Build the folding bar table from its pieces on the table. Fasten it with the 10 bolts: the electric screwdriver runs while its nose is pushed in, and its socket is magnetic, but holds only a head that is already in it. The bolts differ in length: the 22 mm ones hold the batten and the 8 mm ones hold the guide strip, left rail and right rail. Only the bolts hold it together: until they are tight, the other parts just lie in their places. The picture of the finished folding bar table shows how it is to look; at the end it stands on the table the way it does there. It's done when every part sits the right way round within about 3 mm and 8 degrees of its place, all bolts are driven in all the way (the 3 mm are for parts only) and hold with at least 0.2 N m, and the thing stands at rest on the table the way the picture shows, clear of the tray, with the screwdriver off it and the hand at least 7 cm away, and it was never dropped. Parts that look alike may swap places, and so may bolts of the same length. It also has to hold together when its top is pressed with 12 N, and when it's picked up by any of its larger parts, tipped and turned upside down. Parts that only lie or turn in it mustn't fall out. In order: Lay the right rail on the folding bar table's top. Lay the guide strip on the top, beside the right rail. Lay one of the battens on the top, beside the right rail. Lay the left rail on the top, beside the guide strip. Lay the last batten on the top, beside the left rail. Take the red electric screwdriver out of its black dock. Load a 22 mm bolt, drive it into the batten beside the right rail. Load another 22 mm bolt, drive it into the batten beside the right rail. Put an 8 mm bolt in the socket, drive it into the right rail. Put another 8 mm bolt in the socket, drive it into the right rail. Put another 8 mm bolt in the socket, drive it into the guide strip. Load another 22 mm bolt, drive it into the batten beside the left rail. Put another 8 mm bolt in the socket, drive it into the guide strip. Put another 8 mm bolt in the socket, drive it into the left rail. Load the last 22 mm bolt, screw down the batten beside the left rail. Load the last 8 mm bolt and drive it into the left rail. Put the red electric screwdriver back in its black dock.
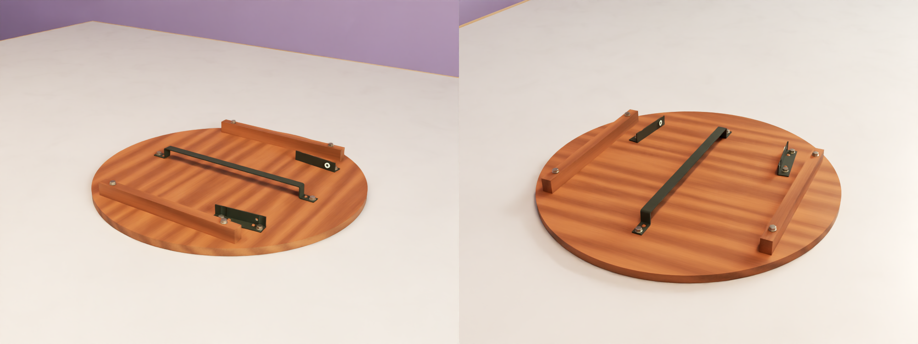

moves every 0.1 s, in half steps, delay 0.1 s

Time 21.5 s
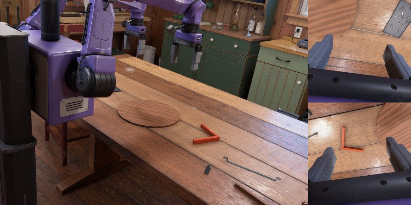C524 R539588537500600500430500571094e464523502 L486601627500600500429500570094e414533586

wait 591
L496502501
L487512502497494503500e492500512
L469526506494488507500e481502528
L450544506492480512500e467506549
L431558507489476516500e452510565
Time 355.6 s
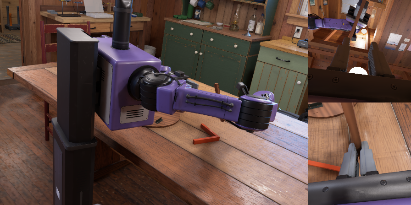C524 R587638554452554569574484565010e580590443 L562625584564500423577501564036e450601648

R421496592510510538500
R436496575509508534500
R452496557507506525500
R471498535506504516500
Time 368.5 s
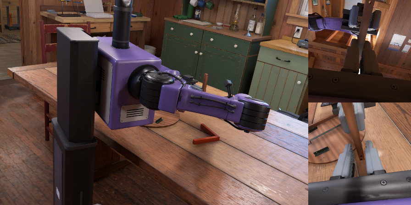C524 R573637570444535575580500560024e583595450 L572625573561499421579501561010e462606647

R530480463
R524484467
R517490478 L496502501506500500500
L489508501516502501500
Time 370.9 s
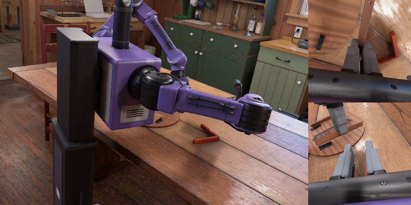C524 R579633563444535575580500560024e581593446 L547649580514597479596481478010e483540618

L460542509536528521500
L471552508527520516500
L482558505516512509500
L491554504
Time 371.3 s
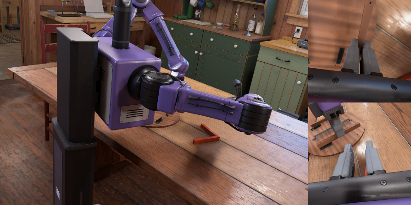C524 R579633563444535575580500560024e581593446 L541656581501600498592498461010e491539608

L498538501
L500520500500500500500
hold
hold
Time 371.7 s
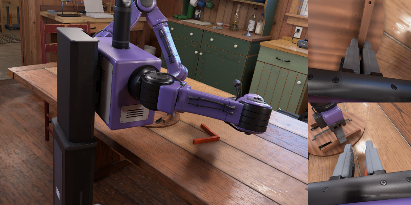C524 R579633563444535575580500560024e581593446 L540663581500600500592500460010e495541606

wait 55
L498502501
L496506501
L498508501502500501500
hold
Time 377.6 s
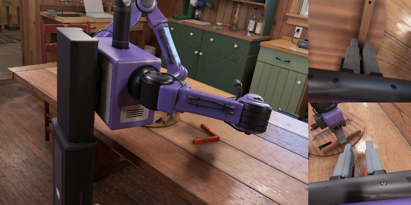C524 R579633563444535575580500560024e581593446 L540663581500600500591500460010e495541606

L500506500
hold
L498504499
hold
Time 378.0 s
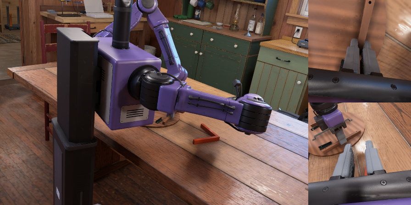C524 R579633563444535575580500560024e581593446 L540664581500600501592500460010e496542605

hold
hold
hold
hold
hold
hold
hold
hold
hold
hold
hold
hold
hold
hold
hold
hold
hold
hold
hold
hold
hold
hold
hold
hold
hold
hold
hold
hold
hold
hold
hold
hold
hold
hold
hold
hold
hold
hold
hold
hold
hold
hold
hold
hold
hold
hold
hold
hold
hold
hold
hold
hold
L500502500
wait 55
L500494500500500500514
L500476500
L500456500
L500440500
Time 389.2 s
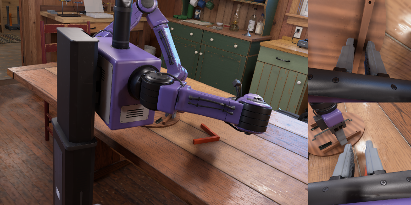C524 R579634563444535575580500560024e581594446 L540662581500600501592501460024e494540606

L500438500
L500448500
L500464500
L500480500
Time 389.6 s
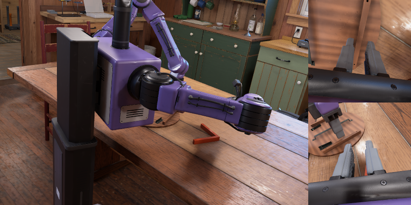C524 R579633563444535575580500560024e581594446 L540652581500600501592500460024e488536607

hold
hold
hold
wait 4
R500492500 L500492500
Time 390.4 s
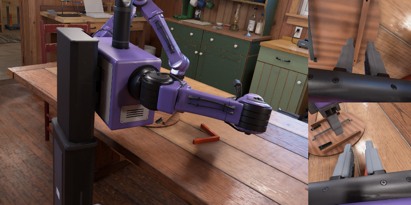C524 R579633563444535575580500560024e581593446 L540651581500600501592501460024e487536608

R500478500 L500478500e498478499
R500462500 L500462500e501460498
R500446500 L500446500e502442499
R498434499e500438500 L500434500e502432499
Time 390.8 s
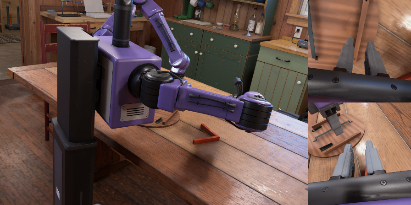C524 R579629563444535575580500560024e581588446 L540646581500600501592501460024e487531608

R500426500e500428500 L500424500e502422501
R500420500e500424500 L500420500e504418501
R500422500e499422502 L498422499e507416504
R498428499e499430502 L500430500e513418506
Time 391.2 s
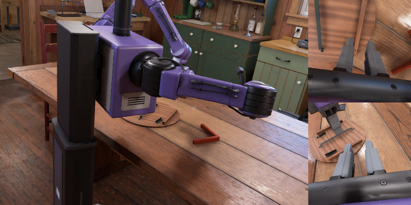C524 R579616563444535575580500560024e581576446 L540634581500600501592501460024e485519607

R498442499e499440502 L500442500e517428507
R500458500 L500458500e518440509
R500476500 L500476500e518458509
Re500492500
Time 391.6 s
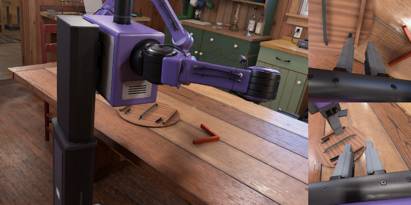C524 R579607563444535575580500560024e581566446 L540624581500600501592501460024e486510607

Le507488504
Re499512498
L500496500
R500500500
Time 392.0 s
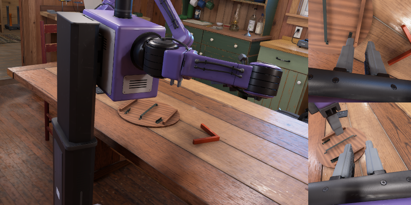C524 R579606563444535575580500560024e581567446 L540623581500600501592501460024e487509607

hold
hold
hold
hold
R501498498 B499500497
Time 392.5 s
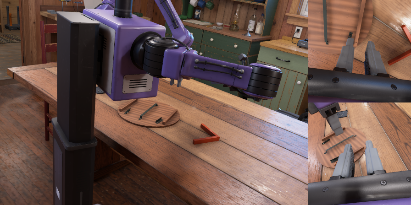C524 R579606563444535575580500560024e581567446 L540623581500600501592501460024e487509607

R502498492500502500500 L504498495500502500500 B497500490
R507498483500504500500 L510498488500504500500 B495500481
R511498470500506500500 L514498479500508500500 B492500471
R514500460500508500500 L520498473500508500500 B489500462
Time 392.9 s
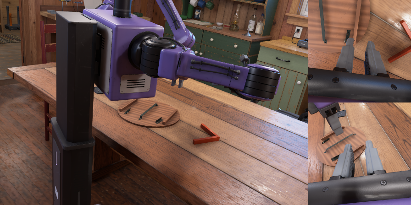C524 R580606555449535579584500554024e575567437 L542623575500600501588501453024e491509605

R513500456500510500500 L521498471501510498500 B487501454
R508500457500510500500 L517500470501510498500 B486501447
R507500460500510500500 L515500471500510500500 B484501441
R504498464500508500500 L514500473500508500500 B481501435
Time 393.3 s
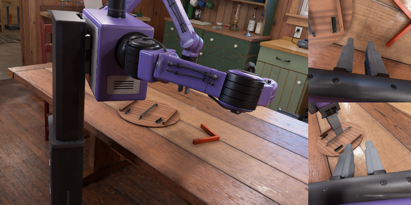C524 R581606527467535588594500535024e552566412 L548623555500600501577500436024e502511595

R501498467500508500500 L512498474500508500500 B479501429
R499498468500506500500 L507498475 B479502424
R498498472500506500500 L504498478498506499500 B478502421
R498500477 L503500482498506499500 B477502420
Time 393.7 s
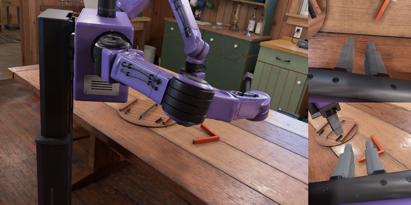C524 R572606492491535593600500509024e514566389 L548623528500600501557501418024e512512579

R498500487500504500500 L501500488 B477502419
R496498493 L500500494 B477502417
B477502419
B477502421
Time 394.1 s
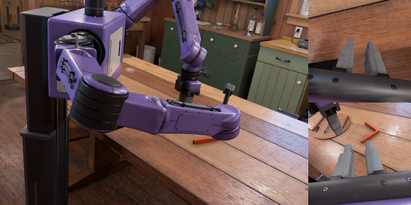C524 R553606461516535592598500483024e470566376 L539623502500600500533500406024e518512561

R501500504 L501500504 B478502424
R503500511500498500500 L502500509500498500500 B479502428
R508500517500496500500 L502500515 B481502433
R513500520500496500500 L505500518500496500500 B483501439
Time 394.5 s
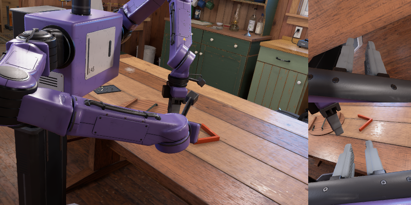C524 R531606440536535587593500462024e432566376 L527623483500600500512500401024e519512545

R517500522500494500500 L506500521500494500500 B484501446
R520500525500494500500 L510500524500492500500 B486501452
R520500525500492500500e530508503 L509498526500492500500 B488501459
R521500527500492500500 L511500526500492500500e501490517 B491501467
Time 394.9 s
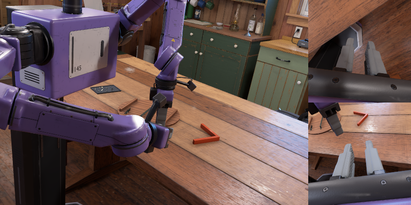C524 R517606433545535582588500452024e412566380 L517623476501600500501500400024e517511537

R525502528500492500500e537506502 L512500529500492500500 B494501476
R530500532500492500500 L516500532500492500500 B496501485
R532502534500490500500 L517502534500490500500
R530498534500490500500 L516500532500490500500 B493501499
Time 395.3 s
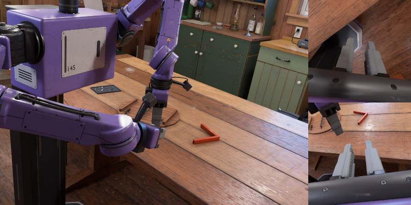C524 R516606434545535582588500452024e410567382 L516623477501600500501500400024e516510538

R523498528500492500500 L511500526500492500500 B483501500
R511498520 L502498521500494500500 B470501501
R500494515498496499500 L495494517 B459500504
R498494514 L494496513 B449500505
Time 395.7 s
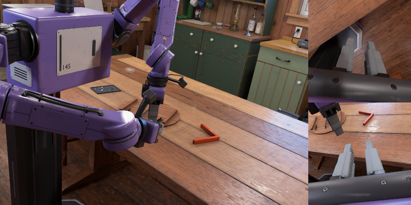C524 R509606443542535584589501455024e405566389 L508624487500600500505500400024e507509547

L499498510500498500500 B442500503
R501500502 L499500502 B438500501
R499500498 B436500502
R497500497 B436500501
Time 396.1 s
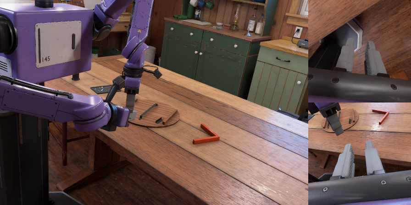C524 R488606459541535584590500456024e384566404 L486623502500600500506500400024e485509562

B439500501
R498500499 L500500500 B445500501
B453499502
B462499502
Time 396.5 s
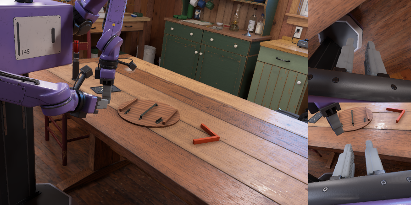C524 R467606473541535584590500456024e364566417 L465623516500600500506500400024e465509575

B474500500
R504502495 L504502495500502500500 B487500498
L504502495 B496500501
R507504496 B500500505
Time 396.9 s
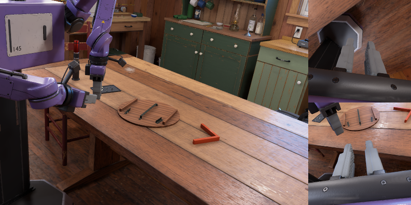C524 R461606477541535584590500456024e358566421 L459623520501600500506500400024e459509580

R509502505 L505502506500498500500 B501500510
R510498515500496500500 L504500516500496500500 B501500517
R512498522 L504498522500494500500 B500500523
R516498525500494500500 L506498523500492500500 B500500529
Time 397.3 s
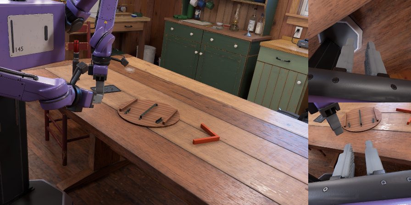C524 R466606483535535587593500462024e367566422 L462623526501600500512500401024e457509585

R517500526500494500500e527508508 L508500523500492500500 B500500535
R517500526500492500500 L508500523500492500500 B500500541
R516502525500492500500 L505500524500494500500 B500500547
R513500527 L503500526500494500500 B500500552
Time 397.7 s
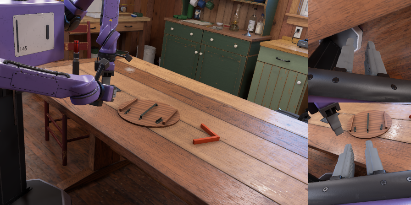C524 R477606500521535591597500478024e388567425 L465623542501600500529500404024e452507598

R511500526500494500500 L502500523500494500500 B500500556
R509500526500494500500 L502500521500494500500 B500500560
R508500523500494500500 L499500518500494500500 B500500565
R506500523500496500500 L499500518 B499500569
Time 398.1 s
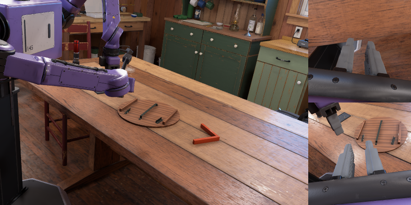C524 R486606525501535594600500499024e415567433 L466623563500600500548500412024e442507615

R504498522500496500500 L497500518500496500500 B499500572
R501498519500496500500 L497498518500496500500 B500500575
R501498517500496500500 L496498515500496500500 B500500578
R499500516500496500500 L497500512500496500500 B500500581
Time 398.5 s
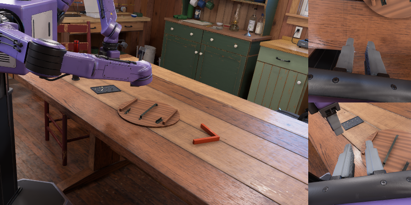C524 R489606556477535591597501524024e443567450 L460623588500600500569500427024e425506632

R500500515 L495500511500496500500 B500500583
R499500512500498500500 L493500508 B500500584
R497500510 L494500507500498500500 B499500585
R496500507501498498500 L496500505 B499500586
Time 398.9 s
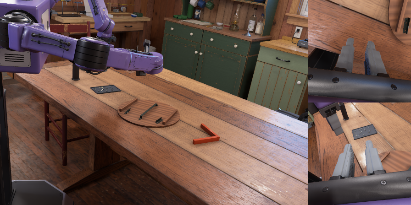C524 R484606589454535581587501549024e467567475 L448623612500600500586500448024e402506645

R496498505 L497498503500498500500 B500500586
B500500586
B500500585
R501500498 B500500584
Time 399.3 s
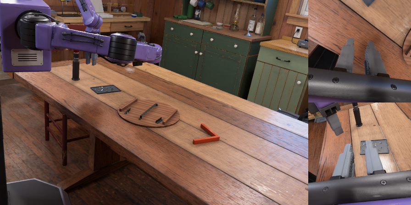C524 R471606619434535567571500570024e484567504 L430623631500600500596500473024e377506651

L501500498 B500500582
R502500494 L503500497 B500500581
R504500493500502500500 L505500497502502501500 B500500578
R506500493 L506500495 B499500575
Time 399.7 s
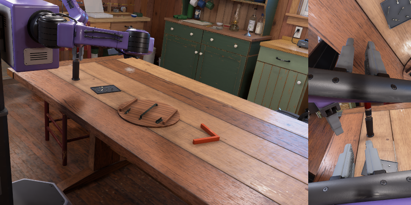C524 R453606641420535549552500585024e493567533 L410623644500600500600500497024e354506651

R509500492500504500500 L507500496500504500500 B499500572
R509498490 L508500494500504500500 B500500569
R510498488500504500500 L510500495500504500500 B500500565
R514500489 L514500496500504500500 B500500561
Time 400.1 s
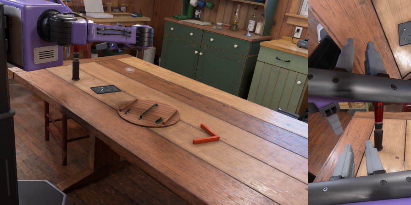C524 R434606656412535533535500594024e495567558 L391623650500600500599500516024e335506646

R516500488500504500500 L516500496500504500500 B500500556
R518500489500504500500 L518498495500504500500 B500500551
R520500489500506500500e509506478 L518498495500506500500 B500500546
R522500490500506500500 L520500497 B500500542
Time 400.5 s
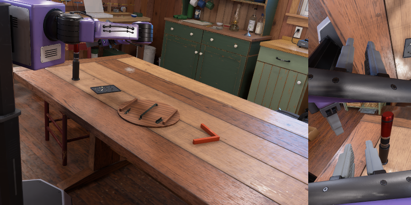C524 R420606664409535521522500598024e495567575 L379623653500600500596500528024e323506641

R522500488500506500500 L520500497500506500500 B500500536
R524500488500506500500 L521500498500506500500 B500500530
R524498488500506500500 L524498497500506500500 B500500524
R527498487500506500500 L524500497500506500500 B500500518
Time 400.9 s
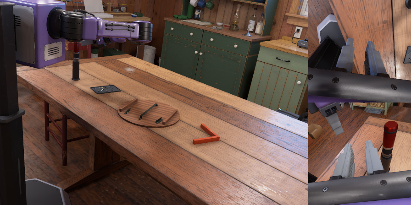C524 R414606667408535516517500599024e495567583 L373623653500600500594500534024e318507637

R527500487500506500500 L524500497500508500500 B500500512
R529500488500508500500 L523500498500508500500 B500500506
R526500489 L523500498500508500500
R524500490500506500500 L520500497
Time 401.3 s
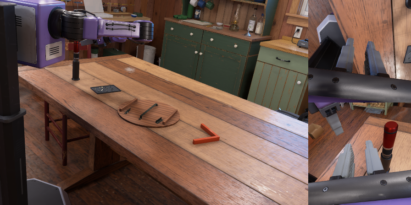C524 R416606666408535517518500598024e496566581 L374623653499600500595500532024e319508637

R517500492 L515500498500504500500
R510500495500504500500 L511500499
hold
hold
